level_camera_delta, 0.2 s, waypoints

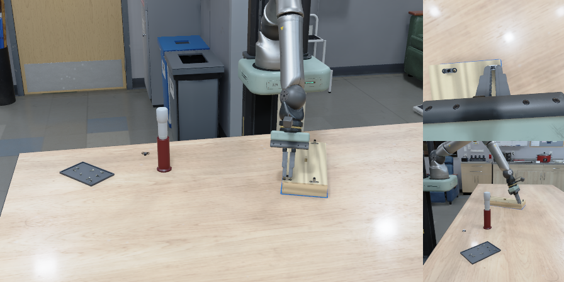R 222 714 1432, -8 90 -42, -98 0 18, 6. Base. Camera 771, 0 39 92, 100 0 0

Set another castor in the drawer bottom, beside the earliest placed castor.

R500501500500500500528
